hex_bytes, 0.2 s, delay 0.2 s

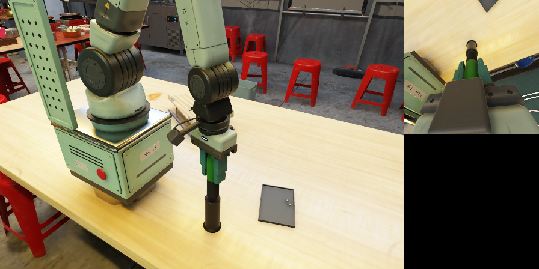R 23 400 494, 2 100 3, 67 1 -74, 30. Camera 579, 0 51 86, 100 1 0

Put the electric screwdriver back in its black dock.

80180180D800800800888
